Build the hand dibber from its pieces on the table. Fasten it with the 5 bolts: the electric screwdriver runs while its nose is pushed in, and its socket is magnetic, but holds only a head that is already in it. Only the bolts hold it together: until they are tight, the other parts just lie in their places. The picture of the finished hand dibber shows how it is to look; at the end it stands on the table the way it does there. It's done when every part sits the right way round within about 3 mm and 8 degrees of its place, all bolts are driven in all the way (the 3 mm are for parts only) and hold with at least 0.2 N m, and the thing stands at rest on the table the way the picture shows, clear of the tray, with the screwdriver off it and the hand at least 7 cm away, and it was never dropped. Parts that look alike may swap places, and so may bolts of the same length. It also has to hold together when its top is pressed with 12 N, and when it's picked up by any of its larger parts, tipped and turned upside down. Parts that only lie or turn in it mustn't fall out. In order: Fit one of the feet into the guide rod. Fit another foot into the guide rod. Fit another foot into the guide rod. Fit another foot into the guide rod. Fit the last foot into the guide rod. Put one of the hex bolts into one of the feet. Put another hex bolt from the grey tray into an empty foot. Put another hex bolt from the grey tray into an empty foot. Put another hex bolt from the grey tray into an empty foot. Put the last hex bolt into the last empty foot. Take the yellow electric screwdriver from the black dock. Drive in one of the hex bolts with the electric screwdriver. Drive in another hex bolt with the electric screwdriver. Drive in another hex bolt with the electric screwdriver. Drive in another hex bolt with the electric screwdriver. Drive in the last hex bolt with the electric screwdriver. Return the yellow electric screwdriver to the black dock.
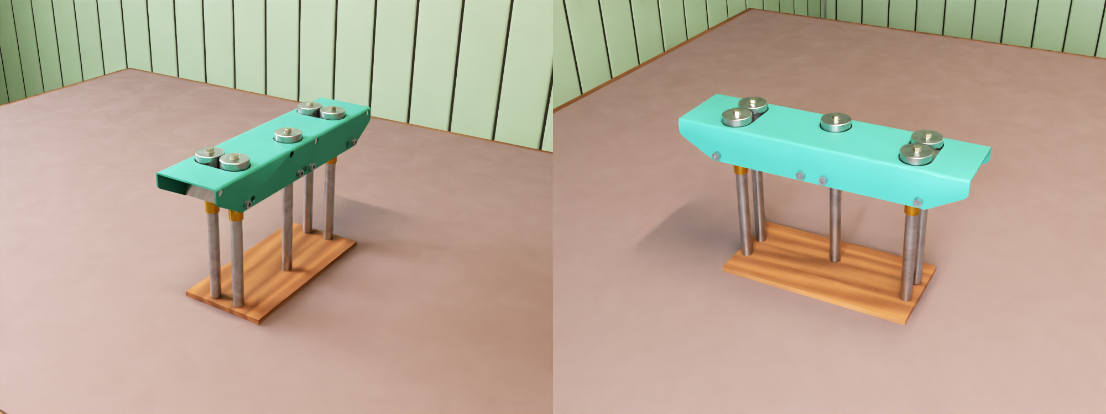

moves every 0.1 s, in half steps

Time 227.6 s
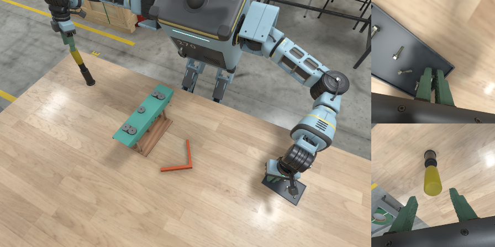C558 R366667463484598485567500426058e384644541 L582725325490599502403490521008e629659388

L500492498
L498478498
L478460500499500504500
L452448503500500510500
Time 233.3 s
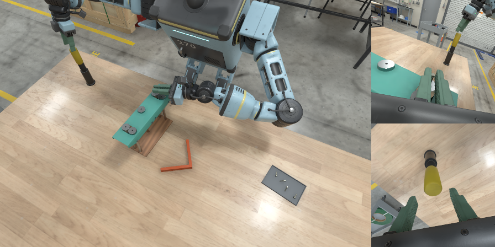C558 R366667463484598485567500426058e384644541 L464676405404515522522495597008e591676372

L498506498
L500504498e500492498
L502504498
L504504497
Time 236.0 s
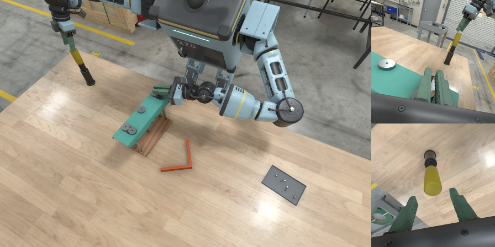C558 R366667463484598485567500426058e384644542 L464676405404515522522495597008e591675371

L500494500
hold
L500496500
hold
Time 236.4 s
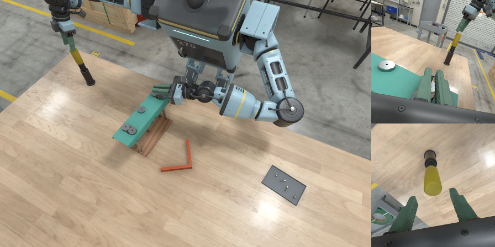C558 R366667463484598485567500426058e384644542 L464675405404515522522495597008e591674371

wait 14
L500502500
L502504500
L502506500
L502506500
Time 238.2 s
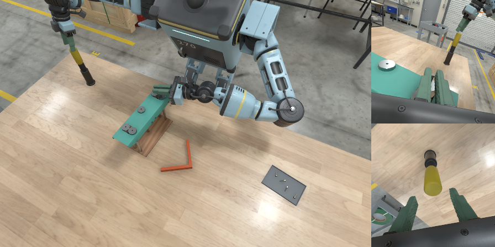C558 R366667463484598485567500426058e384644542 L465676405404515522522495597008e592674371

L500506500
L502504500
hold
L502500502
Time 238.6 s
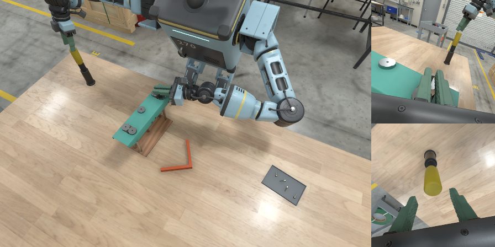C558 R366667463484598485567500426058e384644542 L465676404404515522522495597008e592675371

L499502504502500500500
hold
L498500500
L498500500
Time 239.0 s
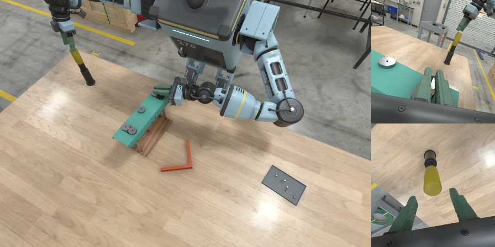C558 R366667463484598485567500426058e384644541 L465677405404515522522494597008e592675371

L500500498
L502502498
L504502499
L502502502
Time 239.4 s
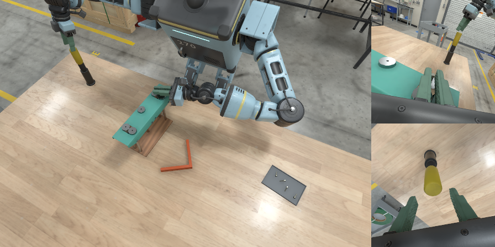C558 R366667463484598485567500426058e384644542 L465677404404515522522494597008e592675371

L499502504
hold
L498500500
hold
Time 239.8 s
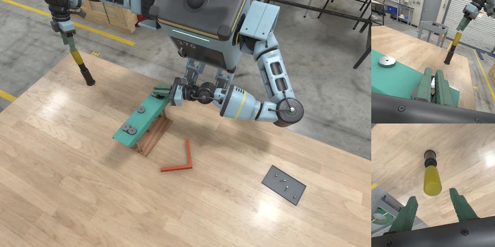C558 R366667463484598485567500426058e384644541 L465677405404515522522494597008e592675371

L500500498
L500502500
L500504502
L500506502
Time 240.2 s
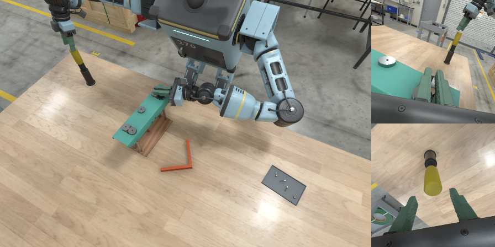C558 R366667463484598485567500426058e384644542 L465678405404515522522494597008e592676371

hold
L500504500
hold
L500500500
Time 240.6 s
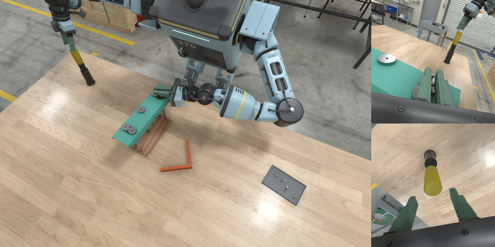C558 R366667463484598485567500426058e384644542 L465678405404515522522494597008e592676372

hold
hold
hold
hold
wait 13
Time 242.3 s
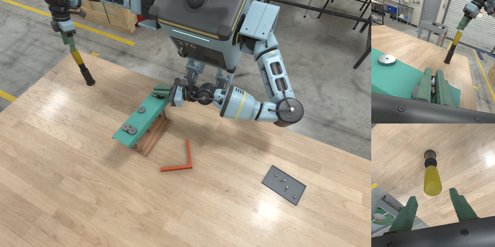C558 R366667463484598485567500426058e384644542 L465678405404515522522494597008e592676372

hold
hold
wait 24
L500500500500500500514
L500500500500500500509
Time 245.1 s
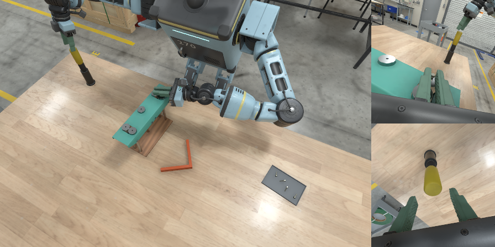C558 R366667463484598485567500426058e384644542 L465678405404515522522494597016e592676372

hold
hold
hold
L508494499
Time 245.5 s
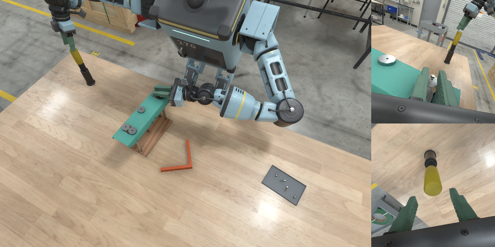C558 R366667463484598485567500426058e384644542 L465678405404515522522494597017e592676372

L519486494
L534484475501494496500
L545488455506488489500
L544496439511482484500
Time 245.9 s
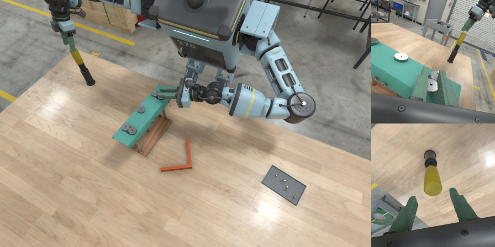C558 R366667463484598485567500426058e384644542 L473675398403519517515490598017e600669372

L537502434514478479500
L534508433516476479500
L534512431516474479500
L534514431516474479500e528484511
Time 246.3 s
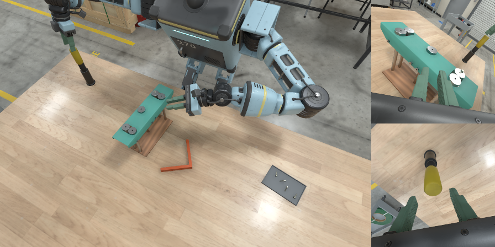C558 R366667463484598485567500426058e384644542 L480677383406533503495478597017e608662373

L534514433516474479500
L536516430519474480500
L538516430519474480500
L542516429519474480500
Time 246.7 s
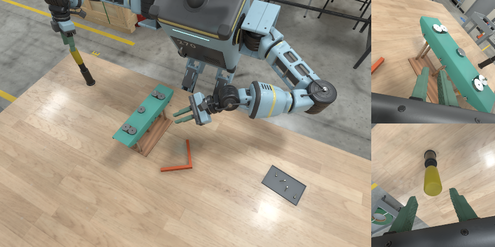C558 R366667463484598485567500426058e385643542 L488681368412547491472467590017e613658375

L544518431519474480500
L546520430521474480500
L546520432521474482503
L553520433521476482500
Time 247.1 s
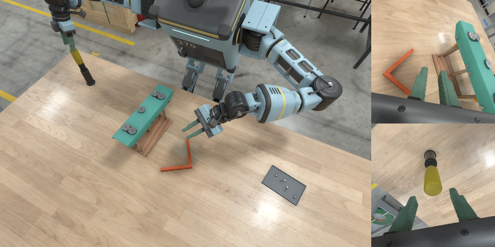C558 R366667463484598485567500426058e385643542 L498685353422561483451459577020e616655377

L559522436521476480496
L564524439523476480500
L571524442522478478495
L579526445522480478500
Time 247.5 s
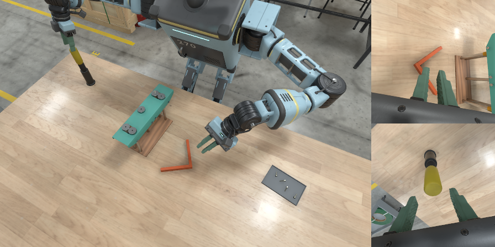C558 R366667463484598485567500426058e385643542 L513690340436575483433457560015e619653379

L586528447522482478500e514486508
L594532450522484476500
L601530455522486474500
L605530462520488474500
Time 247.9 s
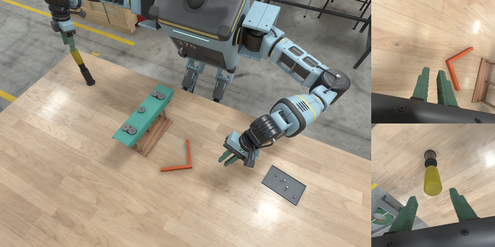C558 R366667463484598485567500426058e384644541 L534696330452587490419461545015e622651380

L605532472517490472500
L607532482515492471500
L608530488513494471500e514490512
L611532494511498470500
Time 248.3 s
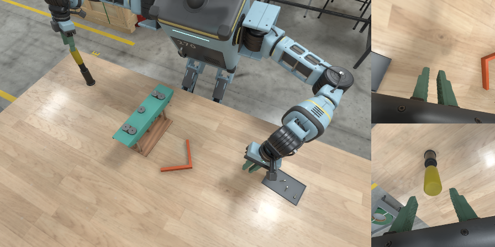C558 R366667463484598485567500426058e384644541 L557703327472596498411474537015e625650383

L611534498509500470500
L610540502504500469500
L607540507500502469500
L593542507499502474500
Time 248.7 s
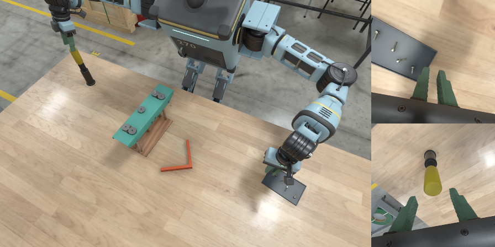C558 R366667463484598485567500426058e385643542 L580711327493600500407494537015e630650387

L576548506498502480500
L547544501498502488500
L518536501
L500520500
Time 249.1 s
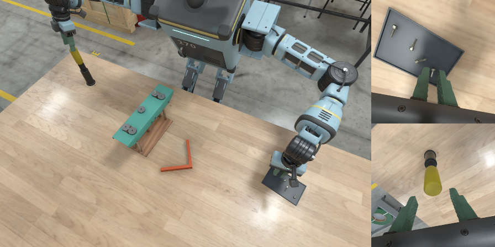C558 R366667463484598485567500426058e385643542 L588720328500600500408501538015e632651390

L498508500
hold
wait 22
L500502500
L500506500
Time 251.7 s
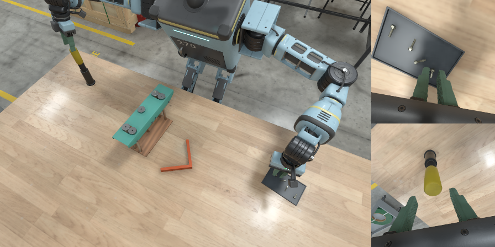C558 R366667463484598485567500426058e385643542 L588720328500600499408501538015e632651390

L500514500
L500522502500498500500
L500524502
L500520500
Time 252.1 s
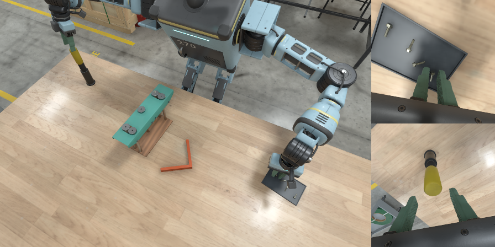C558 R366667463484598485567500426058e385643542 L588724328500600500407501537015e632652389

L500512500
hold
hold
L500500500500500500485
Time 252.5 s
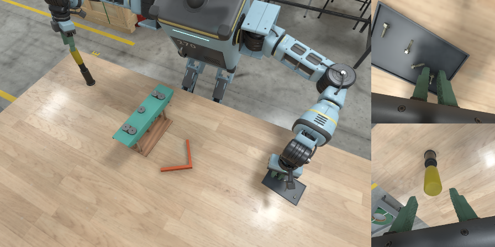C558 R366667463484598485567500426058e385643542 L588726328500600500407501537015e631652389

hold
hold
hold
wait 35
L500494500
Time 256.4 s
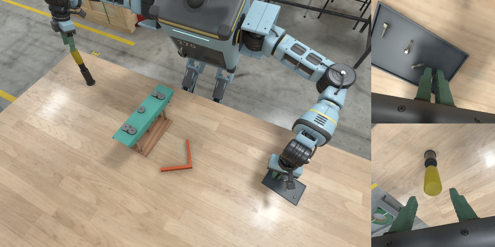C558 R366667463484598485567500426058e385643542 L588726328500600500407501537008e631652389

L500482500
L486466499501498504500
L461452497502498510500
L432446496503498518500
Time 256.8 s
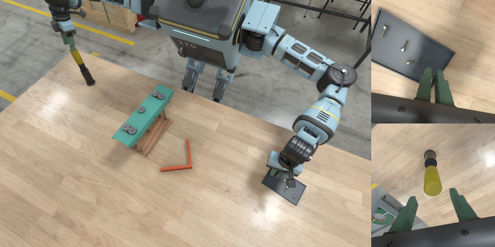C558 R366667463484598485567500426058e385643542 L583718328496600500407496536008e631651389

L410448496502498524500e482490481
L396452499499500529500
L395456503496500531500
L395458505492502532500
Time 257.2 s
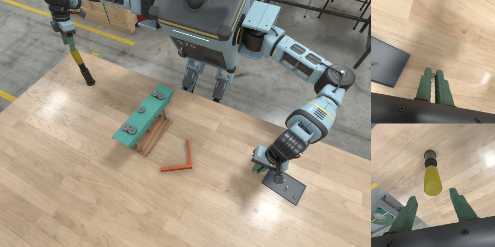C558 R366667463484598485567500426058e384644541 L561708328475597499410477536008e628650385

L394460508489502530500
L392460512485506529500
L393462518483508530500
L397462525481510530500e493498493
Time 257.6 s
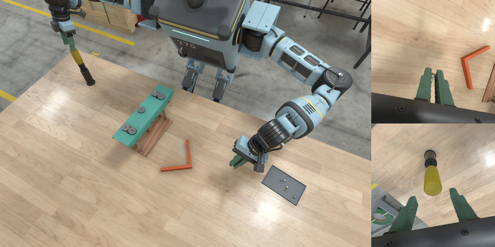C558 R366667463484598485567500426058e384644541 L538699331454588490418463544008e625651383

L399460535479514528500
L404460542477516527500
L413464545478518524500
L419466548478520522500
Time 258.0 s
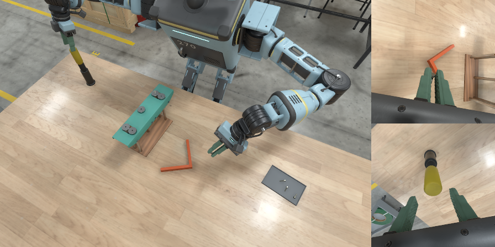C558 R366667463484598485567500426058e384644541 L518691340437576483432457560008e623651381

L424468551477520520500
L429470556477522520500e490502492
L435470557477524520500
L442472558477524520500
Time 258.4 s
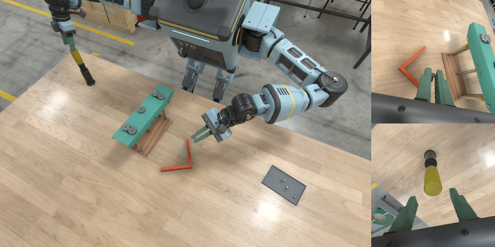C558 R366667463484598485567500426058e384644541 L503684352424563483450460577008e620652379

L448474561477524520500
L452474560479526520500
L456476559479526518500
L456478561479526518500
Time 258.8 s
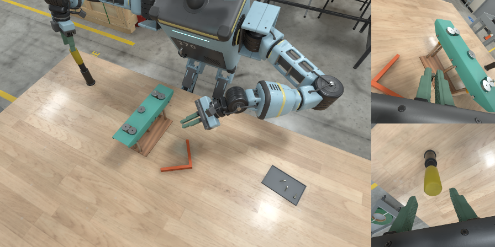C558 R366667463484598485567500426058e384644541 L493679365413549489471468590008e618655378

L457478565481526520500
L459478565481526520500
L461480562481526520500
L463480562481526520500
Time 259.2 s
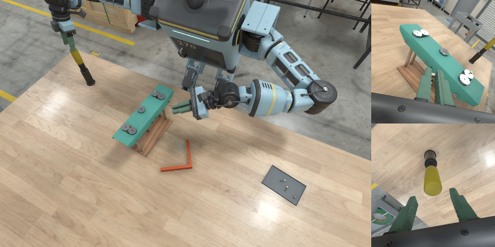C558 R366667463484598485567500426058e384644541 L484674378406535501493479598008e613658375

L465482563484526521500
L465482565484526521500e471508487
L464484568484526523500e466502484
L462490568486524521500
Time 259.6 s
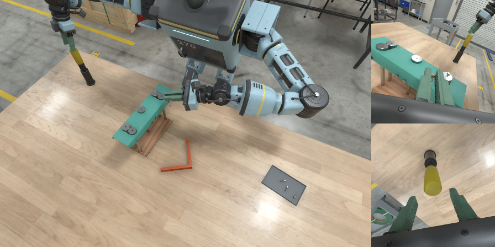C558 R366667463484598485567500426058e384644541 L476671393403520516514492599008e607660373

L459504565489518516500e453530486
L468516549494512511500
L484526523
L497524505e494508499
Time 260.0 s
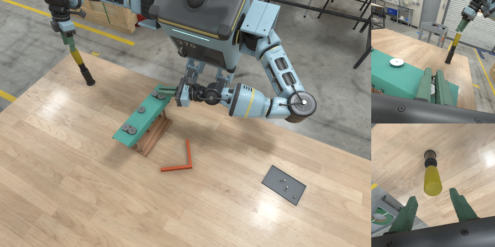C558 R366668463484598485567500426058e385643542 L471675401404515522522497598008e599667371

hold
hold
hold
hold
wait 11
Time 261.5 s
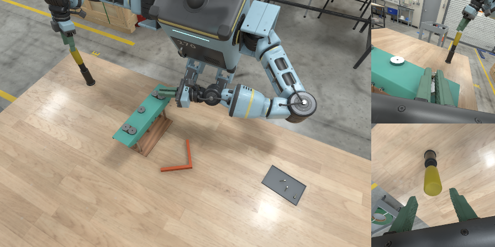C558 R366667463484598485567500426058e384644542 L471675401404515522522497598008e599666371

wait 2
L500504500
L500508500
hold
L500504500
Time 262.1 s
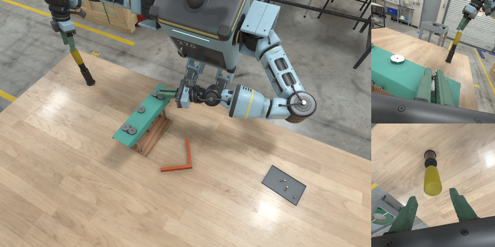C558 R366667463484598485567500426058e384644542 L471676401404515522522497598008e599667371

L500504498
hold
hold
L502504498
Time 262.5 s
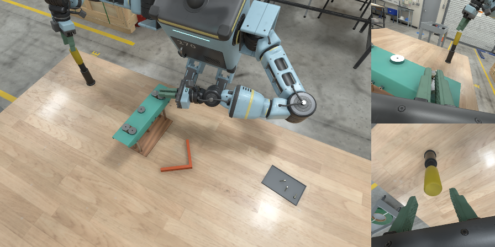C558 R366667463484598485567500426058e384644542 L471676401404514522522497597008e599667371

L502504500
L500504502
L498506502500500498500
L498506500
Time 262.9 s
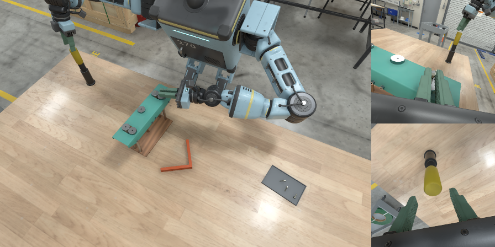C558 R366667463484598485567500426058e384644541 L471676401403514522522498598008e599667371

L498506498
L499508496
hold
L500510498
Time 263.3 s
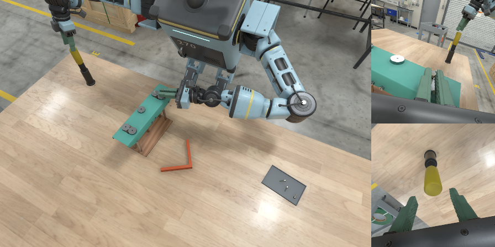C558 R366667463484598485567500426058e384644542 L471676401404514523522497597008e599667371

L500512500
L500514500
L500500500500500500500
L500502500500500498500
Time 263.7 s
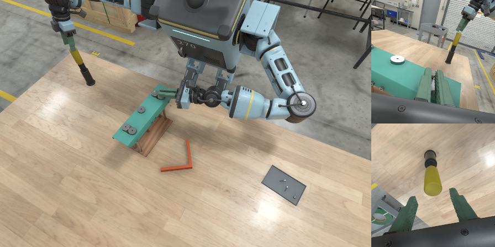C558 R366667463484598485567500426058e384644542 L471676401403513522522498597008e599668371

hold
hold
hold
hold
